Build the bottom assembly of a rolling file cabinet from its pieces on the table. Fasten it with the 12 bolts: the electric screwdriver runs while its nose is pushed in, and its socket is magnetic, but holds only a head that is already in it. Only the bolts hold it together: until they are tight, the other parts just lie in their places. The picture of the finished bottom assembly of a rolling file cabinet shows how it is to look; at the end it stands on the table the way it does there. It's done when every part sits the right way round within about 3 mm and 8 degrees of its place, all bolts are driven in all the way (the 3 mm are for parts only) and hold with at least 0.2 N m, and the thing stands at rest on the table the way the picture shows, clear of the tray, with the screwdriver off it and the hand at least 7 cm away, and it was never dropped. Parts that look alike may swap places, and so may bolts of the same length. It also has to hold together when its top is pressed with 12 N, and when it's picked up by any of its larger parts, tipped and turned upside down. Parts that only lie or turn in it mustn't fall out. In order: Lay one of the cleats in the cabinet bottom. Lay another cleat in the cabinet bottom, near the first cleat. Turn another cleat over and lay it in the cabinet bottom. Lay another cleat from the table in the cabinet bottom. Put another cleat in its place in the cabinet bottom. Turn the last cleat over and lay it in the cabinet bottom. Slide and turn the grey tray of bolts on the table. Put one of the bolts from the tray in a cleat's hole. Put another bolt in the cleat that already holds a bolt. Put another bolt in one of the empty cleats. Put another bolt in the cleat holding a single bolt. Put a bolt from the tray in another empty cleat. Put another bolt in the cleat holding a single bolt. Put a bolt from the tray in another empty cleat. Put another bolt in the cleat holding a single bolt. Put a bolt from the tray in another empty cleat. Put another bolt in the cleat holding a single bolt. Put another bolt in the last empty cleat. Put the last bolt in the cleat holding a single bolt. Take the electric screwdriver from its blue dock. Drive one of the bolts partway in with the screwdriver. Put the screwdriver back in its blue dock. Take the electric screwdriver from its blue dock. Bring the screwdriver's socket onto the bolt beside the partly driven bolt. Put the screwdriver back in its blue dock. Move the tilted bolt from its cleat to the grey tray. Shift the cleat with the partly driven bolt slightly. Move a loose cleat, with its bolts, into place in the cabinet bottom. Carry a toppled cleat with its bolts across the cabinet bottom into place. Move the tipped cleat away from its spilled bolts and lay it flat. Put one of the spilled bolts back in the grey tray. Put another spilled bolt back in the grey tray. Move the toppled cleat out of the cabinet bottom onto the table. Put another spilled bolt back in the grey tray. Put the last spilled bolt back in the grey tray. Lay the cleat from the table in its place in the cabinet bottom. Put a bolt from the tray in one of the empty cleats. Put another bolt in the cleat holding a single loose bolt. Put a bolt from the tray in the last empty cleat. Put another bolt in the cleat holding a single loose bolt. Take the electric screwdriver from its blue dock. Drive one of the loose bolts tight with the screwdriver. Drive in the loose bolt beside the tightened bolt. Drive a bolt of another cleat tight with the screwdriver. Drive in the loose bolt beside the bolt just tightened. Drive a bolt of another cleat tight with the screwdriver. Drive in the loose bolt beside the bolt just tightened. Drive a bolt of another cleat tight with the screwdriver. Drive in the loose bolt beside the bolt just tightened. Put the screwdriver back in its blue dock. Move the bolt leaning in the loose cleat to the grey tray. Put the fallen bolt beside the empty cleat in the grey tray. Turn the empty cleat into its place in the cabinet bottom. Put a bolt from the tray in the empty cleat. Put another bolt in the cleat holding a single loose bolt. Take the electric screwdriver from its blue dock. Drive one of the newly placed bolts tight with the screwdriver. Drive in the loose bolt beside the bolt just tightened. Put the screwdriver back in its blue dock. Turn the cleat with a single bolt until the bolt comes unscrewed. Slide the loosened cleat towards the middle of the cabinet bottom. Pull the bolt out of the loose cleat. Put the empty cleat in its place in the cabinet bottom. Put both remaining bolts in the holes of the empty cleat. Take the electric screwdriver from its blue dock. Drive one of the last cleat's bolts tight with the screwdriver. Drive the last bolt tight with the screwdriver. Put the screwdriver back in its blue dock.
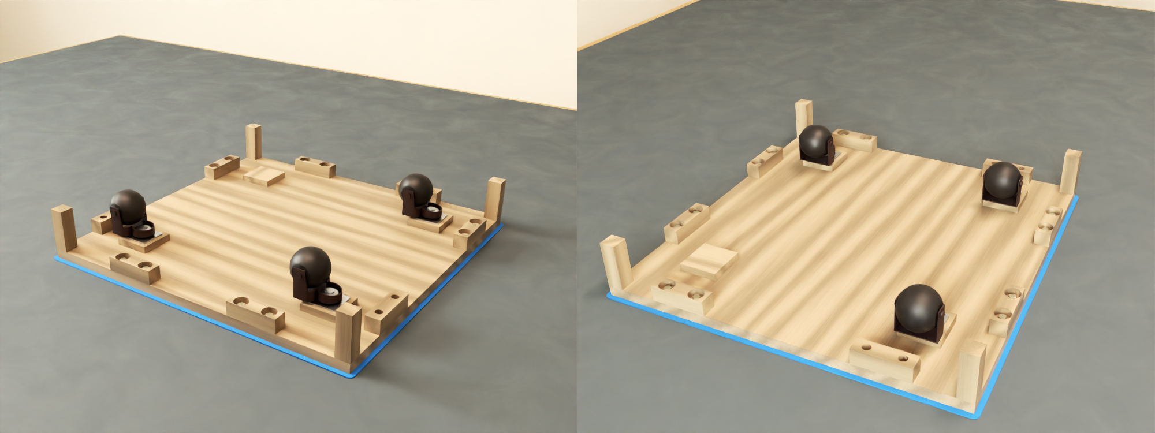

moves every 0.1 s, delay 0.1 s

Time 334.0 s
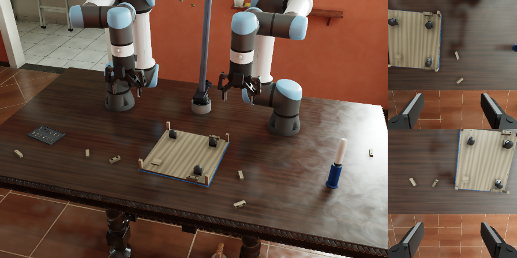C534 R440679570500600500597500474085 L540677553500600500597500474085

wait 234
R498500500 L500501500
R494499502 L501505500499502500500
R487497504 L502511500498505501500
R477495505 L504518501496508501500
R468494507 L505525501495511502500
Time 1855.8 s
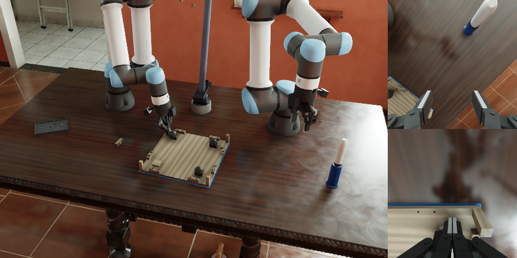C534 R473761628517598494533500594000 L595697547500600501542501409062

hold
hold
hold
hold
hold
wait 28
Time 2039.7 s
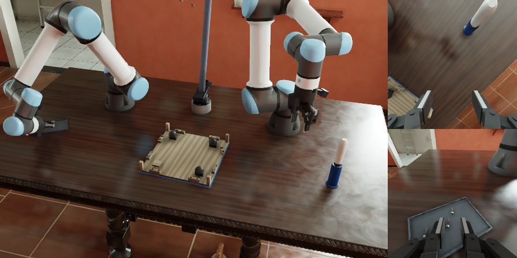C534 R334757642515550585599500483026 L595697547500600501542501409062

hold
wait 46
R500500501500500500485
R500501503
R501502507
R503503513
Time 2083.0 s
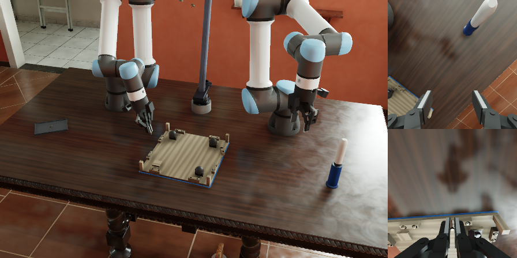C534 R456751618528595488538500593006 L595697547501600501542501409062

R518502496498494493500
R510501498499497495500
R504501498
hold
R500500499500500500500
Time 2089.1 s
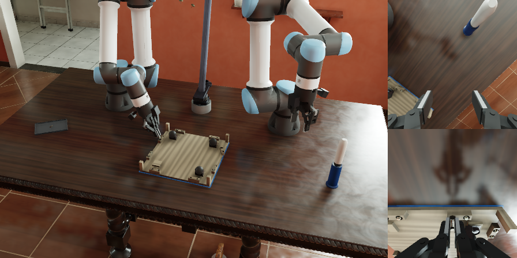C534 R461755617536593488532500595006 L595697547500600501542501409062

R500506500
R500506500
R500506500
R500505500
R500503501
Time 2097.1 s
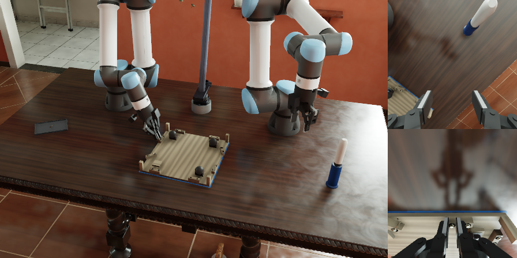C534 R461759617536593488532500595011 L595697547500600501542501409062

R500495500 L510500500
R499487500 L519501500
R498479500500502501500 L529503500
R493472502501503503500 L540506500500499500500
R487468504502504504500 L548508500
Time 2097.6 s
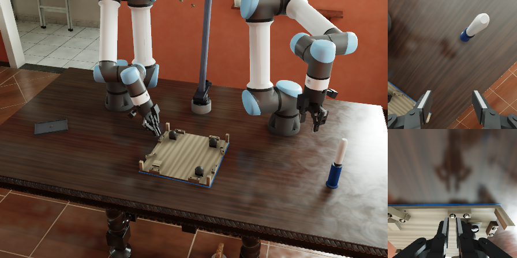C534 R460750617534593487534500594011 L608698547500600501543501410062

R477466506502505505500 L552510500500499500500
R467466509502506505500 L552514500500499499500
R459469512503507505500 L546515499500499499500
R455473513504507506500 L538515499
R453475512504506506500 L528511499
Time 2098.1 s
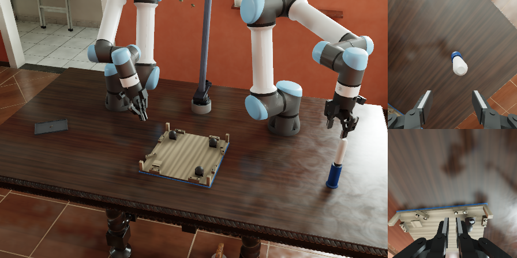C534 R442733623525596487545501589011 L633705547499600501544501410062

R452474511504506506500 L519508500500499499500
R452473511504507506500 L510503500
R453473511504507506500
R453473511504507506500
R454471511505507506500
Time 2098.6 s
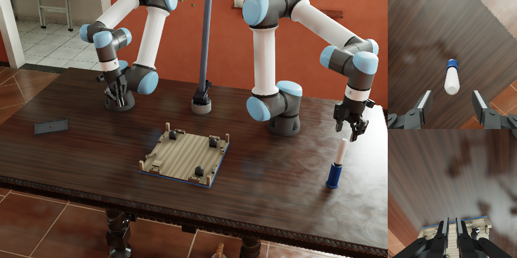C534 R417719629514598489556501583011 L638707547500600501545501411062

R454471511505507506500
R454472511505506505500
R455474511505506505500
R456476511505507505500
R461482510504506504500
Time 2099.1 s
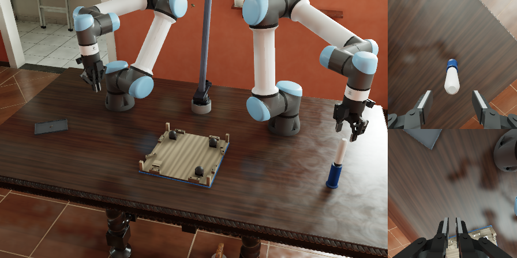C534 R393704635505600495566501575011 L638707546500600501545501411062

R467488509504505504500
R476495507504504503500
R485500504503503502500
R492502501
R497501500
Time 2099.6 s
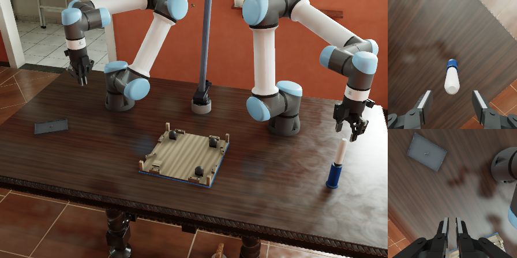C534 R382701638501600500571500571011 L638707546500600501545501411062

R499501500500500501500
hold
hold
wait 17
L500501500
L500504500
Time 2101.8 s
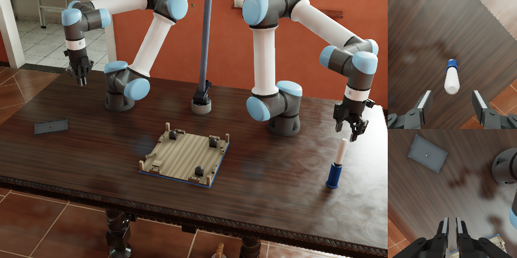C534 R381701638500600500571500571011 L638707546500600501545501411062

L501507500
L501513500
L500519501
L499521501
L499518500
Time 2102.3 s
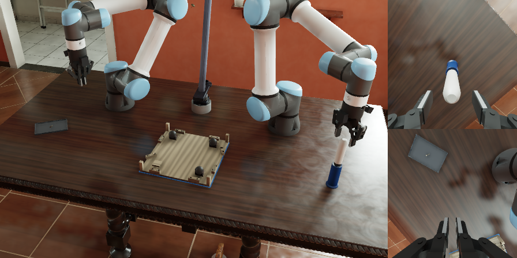C534 R381701638500600500571500571011 L638715547500600501545501411062

L499516500
L499515500
L500511500
L500507500
hold
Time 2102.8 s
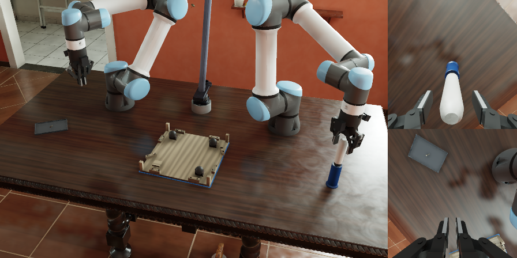C534 R381701638500600500571500571011 L638721547500600501545501411062

hold
hold
L500500500500500500460
L500500500500500500460
L500500500500500500460
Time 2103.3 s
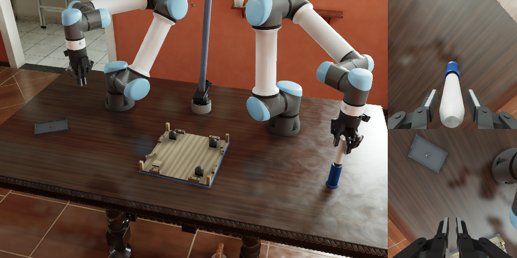C534 R381701638500600500571500571011 L638722547500600501545501411029

L500501500500500500490
L500500500500500500490
L500500500500500500490
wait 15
L500497500
L500492500
L500482500
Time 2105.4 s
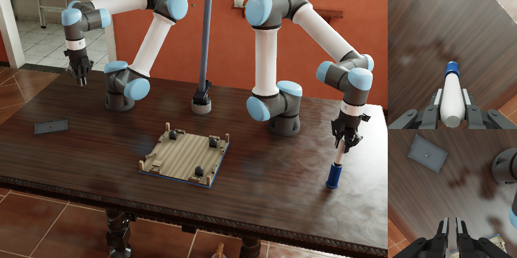C534 R381701638500600500571500571011 L638720547500600501545501411029

L500471499
L501460499
L501452500
L501447501
L499446501
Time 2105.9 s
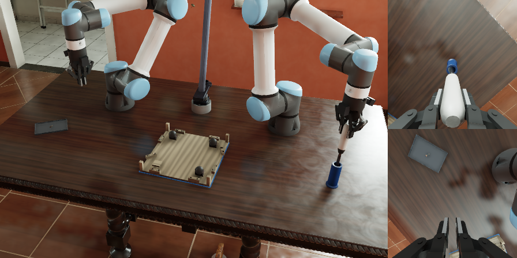C534 R381701638500600500571500571011 L638699547500600500545500411029

L493452501
L485461502
L475473503
L464484504
L456496505
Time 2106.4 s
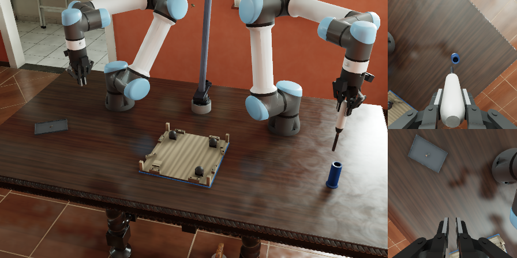C534 R381701638500600500571500571011 L627681548500600501545501411029

L452505505
L451510505
L450511505
L448510506
L448509505
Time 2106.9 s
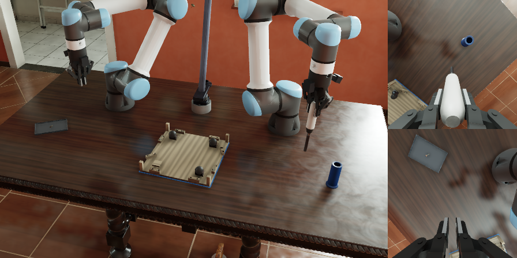C534 R381701638500600500571500571011 L601686551501600501545500411029

L447510505
L447510506
L448511507
L449512507
L450514507
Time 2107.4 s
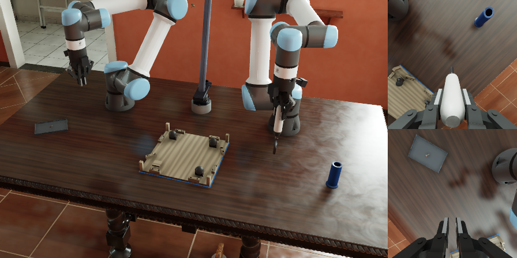C534 R381701638500600500571500571011 L572692555501600501545500411029

L449514508
L449514507
L448514506
L448513505
L449513504
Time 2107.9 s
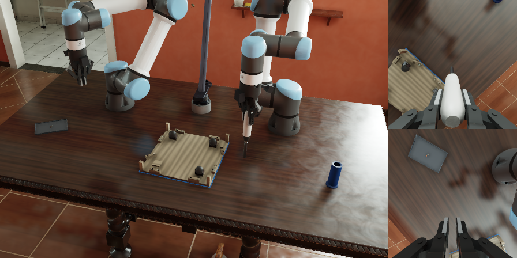C534 R381701638500600500571500571011 L545700559502600501545500411029

L451515504
L454517505
L460519504
L469521503
L480519502
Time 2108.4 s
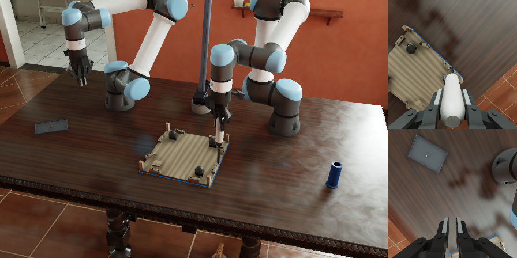C534 R381701638500600500571500571011 L522710561502600501545500411029

L490514501
L496508500
hold
hold
L500499500
hold
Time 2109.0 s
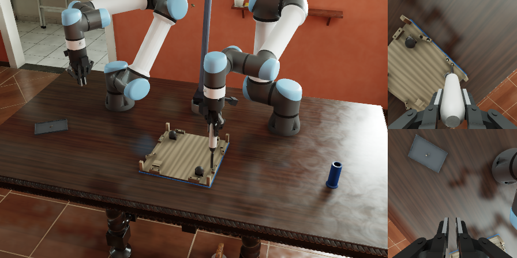C534 R381701638500600500571500571011 L519714562501600500545500411029

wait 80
L502500500
L505502501
L506503502
L506503502
L504502501
L501502500
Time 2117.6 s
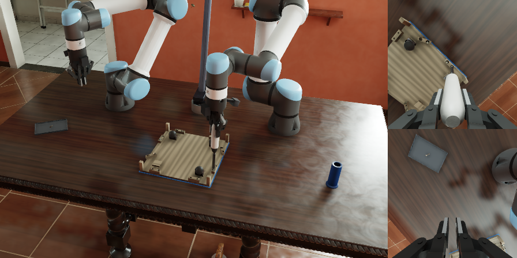C534 R381701638500600500571500571011 L522715562501600500545500411029

L500502500
L500502500
L500502500
hold
L499501500
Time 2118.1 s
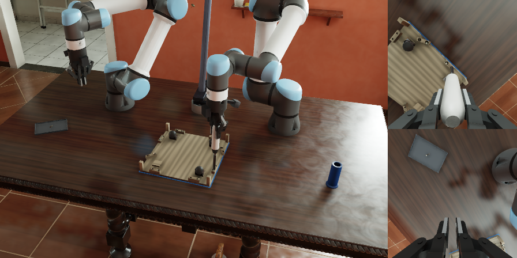C534 R381701638500600500571500571011 L522717562501600500545500411029

hold
hold
L500501500
hold
hold
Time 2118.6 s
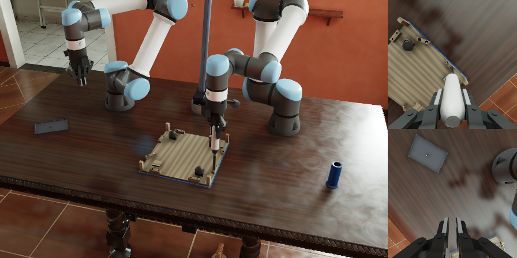C534 R381701638500600500571500571011 L522717562501600501545500411029

hold
hold
hold
hold
hold
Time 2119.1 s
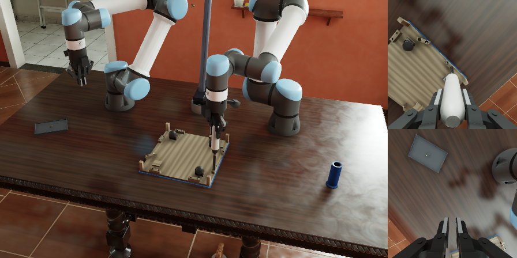C534 R381701638500600500571500571011 L522717562501600501545500411029

hold
hold
hold
hold
hold
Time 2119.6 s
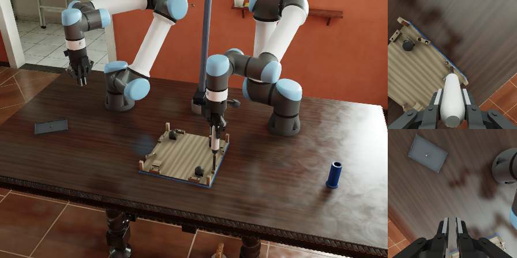C534 R381701638500600500571500571011 L522717562501600501545500411029

hold
hold
hold
hold
hold
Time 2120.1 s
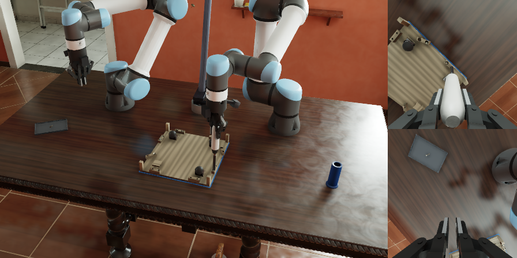C534 R381701638500600500571500571011 L522717562501600501545500411029

hold
hold
hold
hold
hold
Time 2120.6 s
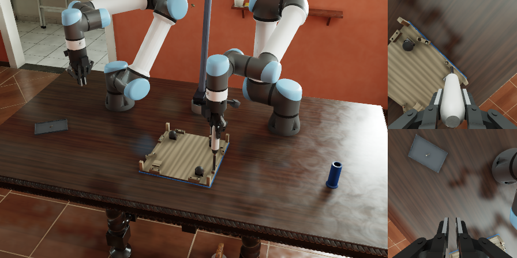C534 R381701638500600500571500571011 L522717562501600501545500411029

hold
hold
hold
hold
hold
